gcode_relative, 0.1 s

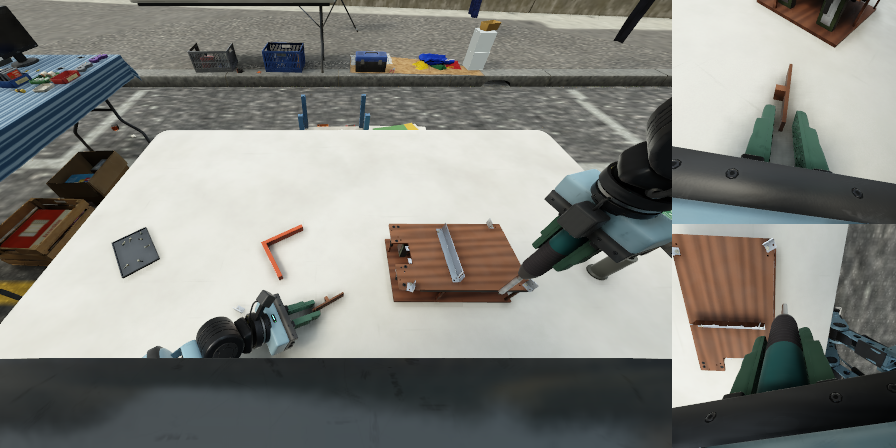R 357 -344 282, 1 -4 -100, -96 -26 0, 32. L 354 58 21, 44 -76 -47, -86 -50 0, 20. Base. Camera 157 0 609, 62 0 -78, 0 -100 0

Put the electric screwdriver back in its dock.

T1 G91 G1 X0.0 Y0.0 Z0.0 A0.0 B0.0 C0.0 S0.4
T2 G91 G1 X-2.4 Y4.8 Z3.7
